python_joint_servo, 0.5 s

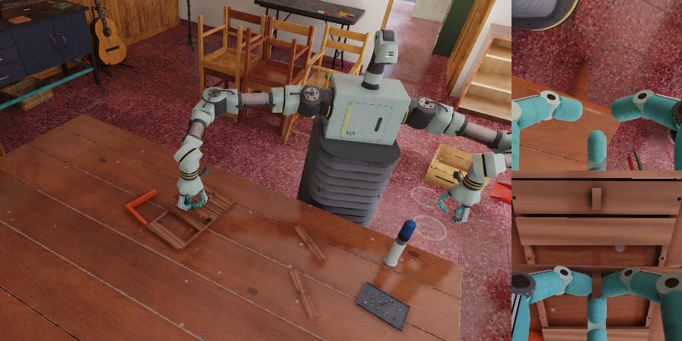R joints 60 86 -72 84 -119 93 120, 365 -622 55, 0 0 -100, 87 49 0, 7, tips 0 -12 133, 10 6 134, -10 6 133. L joints 76 70 -72 132 -131 122 139, 345 330 140, -3 2 -100, -50 87 3, 29, tips 0 23 133, 19 -12 133, -19 -11 133. Torso joints 309. Base. Camera 1251 -383 997, -77 -1 -64, -8 99 8
right.servo_j([1.041, 1.500, -1.257, 1.458, -2.069, 1.617, 2.097])
right.gripper.move(0.007)
right.move_thumb(0.000, -0.012, 0.133)
right.move_index(0.010, 0.006, 0.134)
right.move_middle(-0.010, 0.006, 0.133)
left.servo_j([1.330, 1.230, -1.265, 2.296, -2.290, 2.124, 2.419])
left.gripper.move(0.029)
left.move_thumb(0.000, 0.023, 0.133)
left.move_index(0.019, -0.012, 0.133)
left.move_middle(-0.019, -0.011, 0.133)
torso.move(0.309)
base.move(0.000, 0.000, 0.000)

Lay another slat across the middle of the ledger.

right.servo_j([0.970, 1.470, -1.282, 1.415, -2.012, 1.495, 2.103])
right.gripper.move(0.000)
right.move_thumb(0.000, -0.010, 0.132)
right.move_index(0.007, 0.002, 0.131)
right.move_middle(-0.009, 0.005, 0.133)
left.servo_j([1.331, 1.230, -1.266, 2.296, -2.291, 2.125, 2.419])
left.move_index(0.020, -0.012, 0.133)
